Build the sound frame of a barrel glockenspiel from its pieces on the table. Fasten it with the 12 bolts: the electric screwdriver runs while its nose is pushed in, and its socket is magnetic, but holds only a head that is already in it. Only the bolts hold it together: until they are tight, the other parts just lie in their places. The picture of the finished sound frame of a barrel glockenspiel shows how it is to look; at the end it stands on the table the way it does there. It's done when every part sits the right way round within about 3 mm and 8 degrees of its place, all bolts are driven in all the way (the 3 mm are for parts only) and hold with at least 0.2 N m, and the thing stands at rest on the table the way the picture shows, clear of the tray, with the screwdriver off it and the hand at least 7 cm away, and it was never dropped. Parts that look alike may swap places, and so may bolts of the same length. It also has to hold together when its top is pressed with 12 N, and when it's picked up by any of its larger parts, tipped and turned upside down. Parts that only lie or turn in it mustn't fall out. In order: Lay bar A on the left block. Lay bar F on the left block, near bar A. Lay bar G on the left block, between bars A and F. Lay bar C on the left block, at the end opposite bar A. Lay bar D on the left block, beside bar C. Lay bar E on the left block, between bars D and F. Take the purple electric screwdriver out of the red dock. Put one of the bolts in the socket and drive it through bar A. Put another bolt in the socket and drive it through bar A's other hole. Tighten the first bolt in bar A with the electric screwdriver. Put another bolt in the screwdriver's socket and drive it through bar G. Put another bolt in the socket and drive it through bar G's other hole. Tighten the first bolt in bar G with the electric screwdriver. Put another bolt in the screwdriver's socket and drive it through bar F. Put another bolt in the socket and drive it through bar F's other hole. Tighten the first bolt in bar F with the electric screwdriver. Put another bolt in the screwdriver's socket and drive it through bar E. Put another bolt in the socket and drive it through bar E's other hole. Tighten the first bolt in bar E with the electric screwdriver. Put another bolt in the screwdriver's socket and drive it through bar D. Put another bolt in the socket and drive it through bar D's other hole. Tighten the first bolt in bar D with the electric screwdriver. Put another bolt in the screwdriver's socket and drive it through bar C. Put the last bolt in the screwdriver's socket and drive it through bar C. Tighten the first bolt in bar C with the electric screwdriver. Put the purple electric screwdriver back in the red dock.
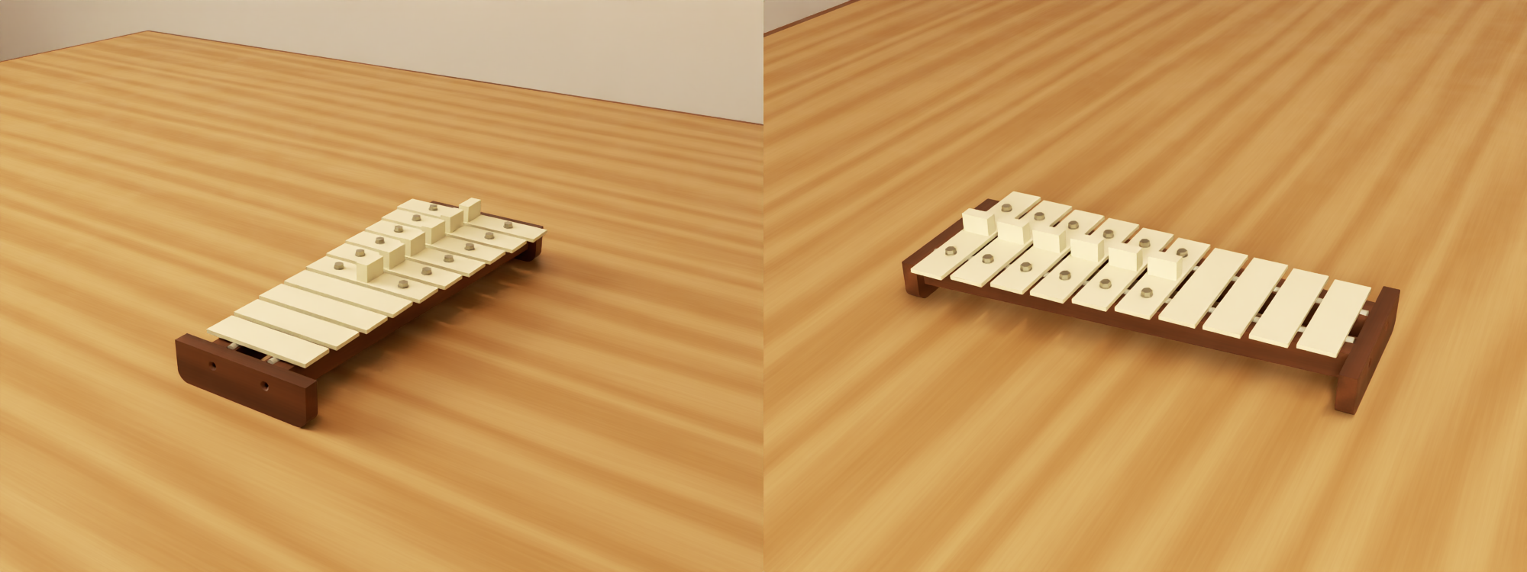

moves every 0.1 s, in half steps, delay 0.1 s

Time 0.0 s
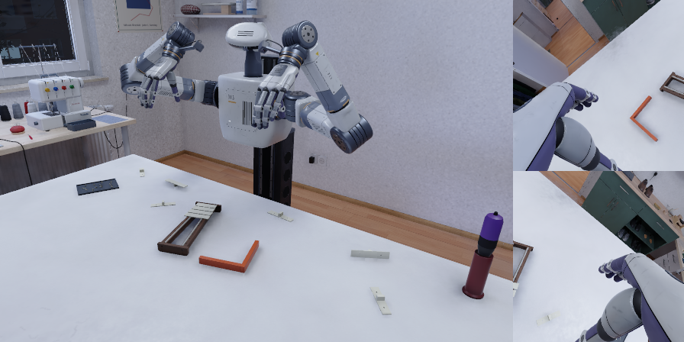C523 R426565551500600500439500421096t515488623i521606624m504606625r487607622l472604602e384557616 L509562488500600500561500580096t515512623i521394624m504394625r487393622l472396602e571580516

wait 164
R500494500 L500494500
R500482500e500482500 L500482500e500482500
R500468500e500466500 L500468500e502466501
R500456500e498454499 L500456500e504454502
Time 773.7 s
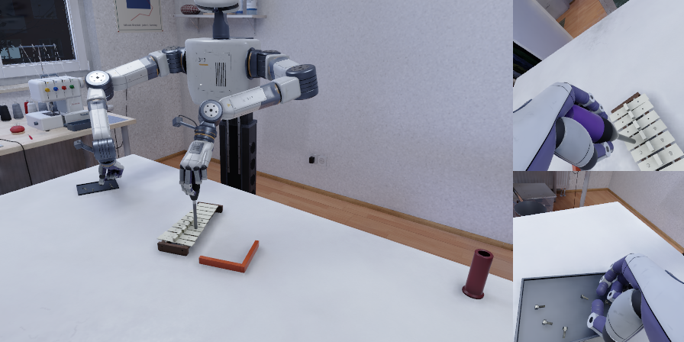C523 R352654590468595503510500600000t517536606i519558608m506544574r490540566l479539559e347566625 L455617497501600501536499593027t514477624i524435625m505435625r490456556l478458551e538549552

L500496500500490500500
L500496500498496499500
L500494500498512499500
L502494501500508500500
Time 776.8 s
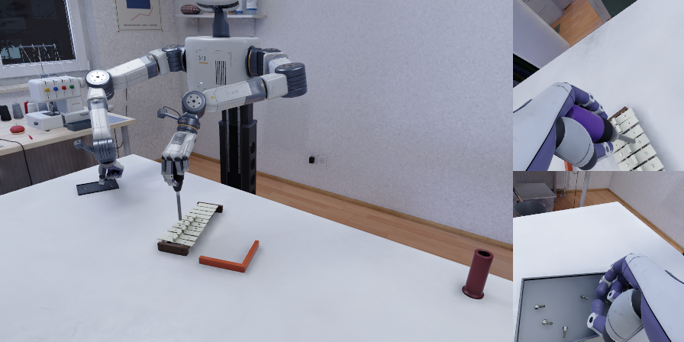C523 R352654590468595503510500600000t517536606i519558608m506544574r490540566l479539559e348565625 L442611500502600501537498593027t514477624i524435625m505435625r490456556l478458551e528547550

L499500502
hold
hold
L500498500m501513495
Lt502465487
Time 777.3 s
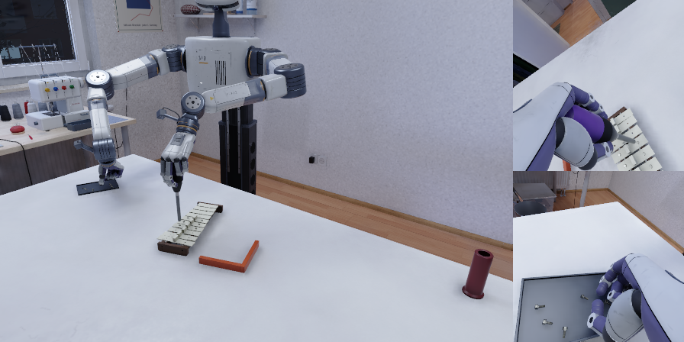C523 R352654590468595503510500600000t517536606i519558608m506544574r490540566l479539559e348565625 L442612500502600501537498593027t514477624i524435625m506435625r490456556l478458551e528548550

hold
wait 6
Lt503465487
hold
hold
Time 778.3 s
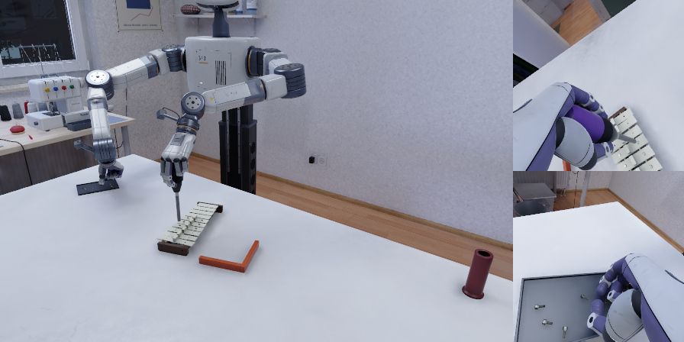C523 R352654590468595503510500600000t517536606i519558608m506544574r490540566l479539559e348565625 L442612500502600501537498593027t514477624i524435625m507435625r490456556l478458551e528548550

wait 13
Lt503465487
hold
hold
hold
hold
hold
L499500502
L499504502
L498508504
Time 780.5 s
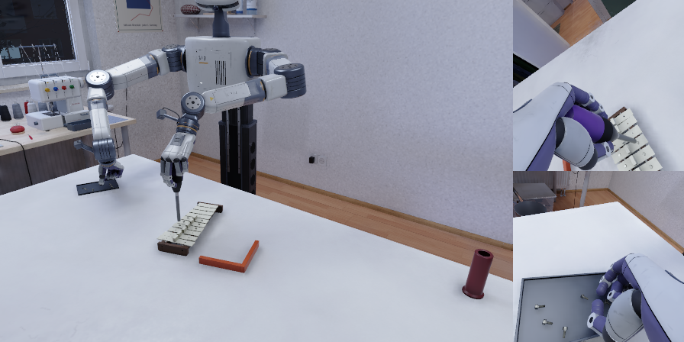C523 R352654590468595503510500600000t517536606i519558608m506544574r490540566l479539559e348565625 L442612500502600501537498593027t515478624i524435625m507435625r490456556l478458551e528548550

L501508503t503465487e498498499
L501508503
L500508500
L500508500
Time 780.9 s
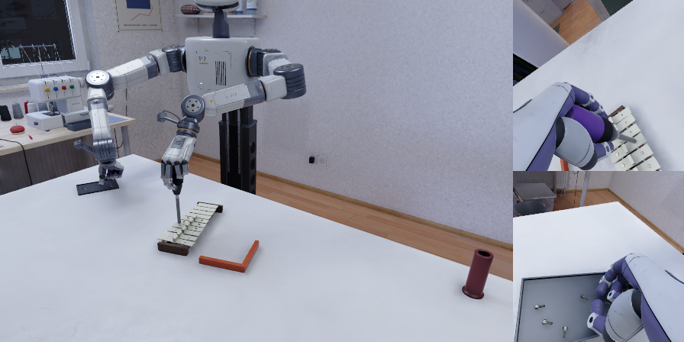C523 R352654590468595503510500600000t517536606i519558608m506544574r490540566l479539559e347565625 L442615501502600501538499593027t515478624i524435625m507435625r490456556l478458551e527548550

L500504500
L499500502
L499500502
Lt504465487
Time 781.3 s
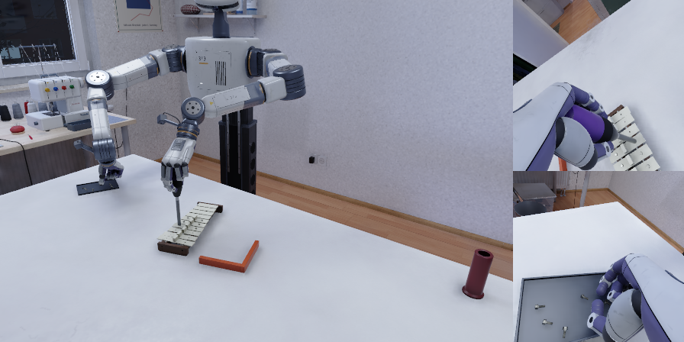C523 R352654590468595503510500600000t517536606i519558608m506544574r490540566l479539559e347565625 L442616500502600501537499593027t515477624i524435625m507435625r490456556l478458551e527549550

hold
hold
Li497516495
hold
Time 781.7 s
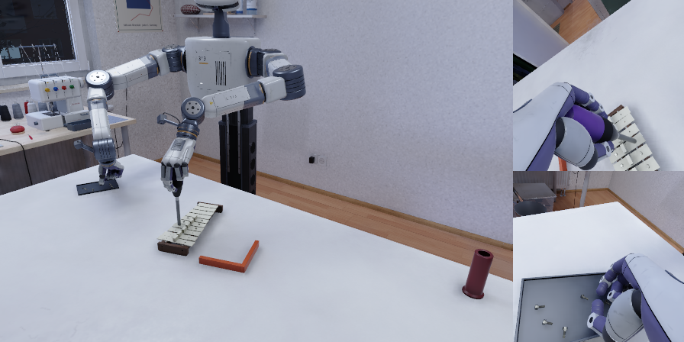C523 R352654590468595503510500600000t517536606i519558608m506544574r490540566l479539559e347565625 L442616501502600501537499593027t515477624i524435625m507435625r490456556l478458551e527549550

hold
hold
hold
hold
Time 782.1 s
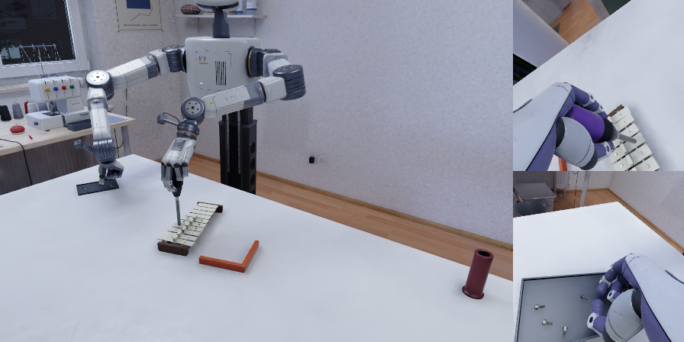C523 R352654590468595503510500600000t517536606i519558608m506544574r490540566l479539559e347565625 L442616501502600501537499593027t515477624i523435625m507435625r490456556l478458551e527549550

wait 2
Lm499514494
L502500501500506500500
L504500502500514500500
L502500501500522500500t503465486
